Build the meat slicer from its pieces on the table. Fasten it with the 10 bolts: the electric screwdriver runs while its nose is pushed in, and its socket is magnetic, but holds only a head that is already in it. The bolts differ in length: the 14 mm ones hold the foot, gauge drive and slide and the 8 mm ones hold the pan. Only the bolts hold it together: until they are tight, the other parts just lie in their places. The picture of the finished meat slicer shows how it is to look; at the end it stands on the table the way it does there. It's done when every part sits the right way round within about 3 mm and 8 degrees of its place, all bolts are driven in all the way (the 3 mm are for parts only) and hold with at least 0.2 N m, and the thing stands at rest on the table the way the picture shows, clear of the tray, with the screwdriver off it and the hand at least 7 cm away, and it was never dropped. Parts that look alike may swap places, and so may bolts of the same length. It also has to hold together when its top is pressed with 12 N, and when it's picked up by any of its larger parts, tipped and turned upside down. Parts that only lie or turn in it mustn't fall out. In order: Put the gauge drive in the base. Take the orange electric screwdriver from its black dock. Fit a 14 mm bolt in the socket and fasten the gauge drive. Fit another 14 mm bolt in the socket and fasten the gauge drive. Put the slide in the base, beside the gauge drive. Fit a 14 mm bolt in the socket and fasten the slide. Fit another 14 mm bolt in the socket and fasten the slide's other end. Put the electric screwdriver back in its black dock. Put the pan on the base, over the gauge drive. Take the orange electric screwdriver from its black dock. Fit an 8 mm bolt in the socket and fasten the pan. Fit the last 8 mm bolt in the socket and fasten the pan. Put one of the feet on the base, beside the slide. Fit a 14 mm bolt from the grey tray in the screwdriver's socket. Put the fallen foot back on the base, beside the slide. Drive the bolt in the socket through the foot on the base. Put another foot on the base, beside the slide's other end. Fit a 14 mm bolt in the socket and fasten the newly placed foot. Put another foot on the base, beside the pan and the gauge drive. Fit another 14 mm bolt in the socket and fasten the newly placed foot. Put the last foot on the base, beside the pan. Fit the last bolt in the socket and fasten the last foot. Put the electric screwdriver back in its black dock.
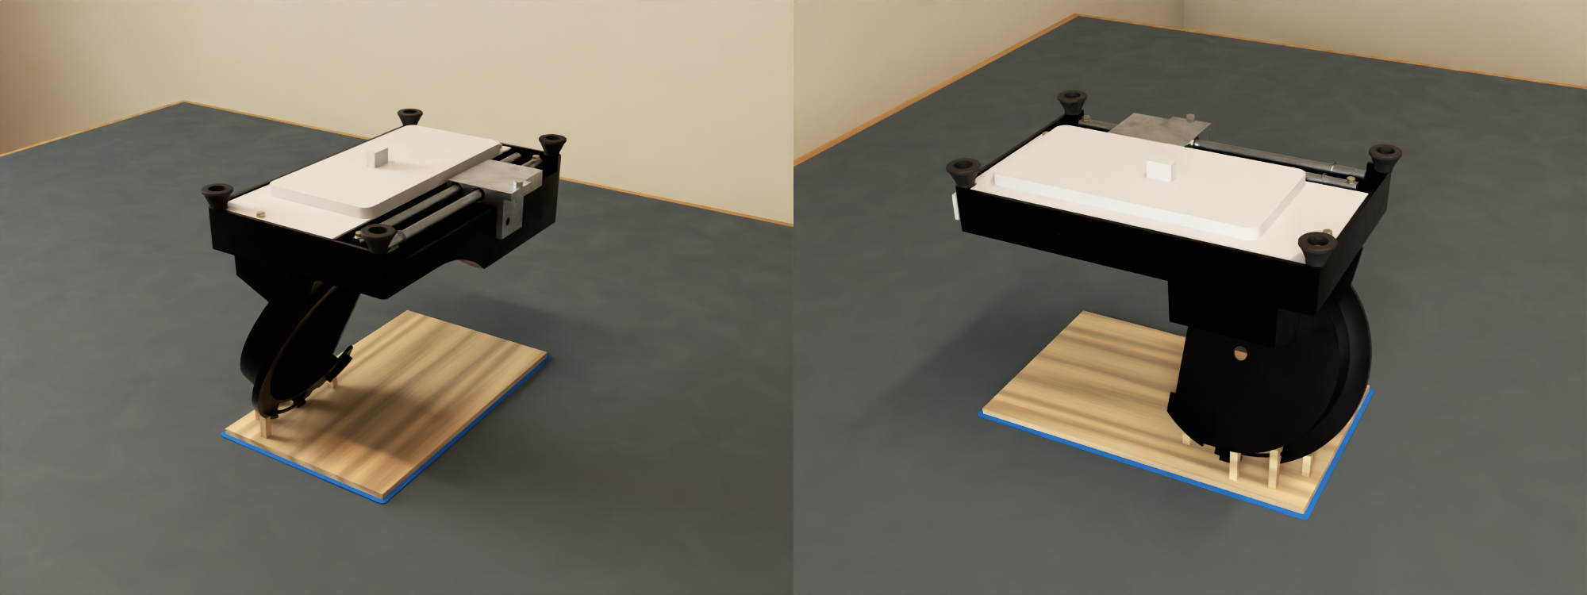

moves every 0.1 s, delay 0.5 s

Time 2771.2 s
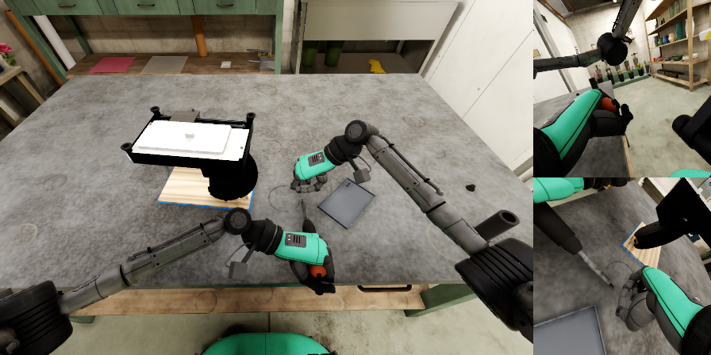C551 R529629341504600500400504502000t517541606i519552607m507545564r490542557l478541552e585583268 L530622277544579457412547496000t536437603i520464569m505465569r491467563l478468559e416591257

Li501491485
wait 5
L496497498
L490494495
L482488493
L477480491500499500500
L479471492499498499500
L485462496498496498500
L492456500497495498500m500490492e483487502
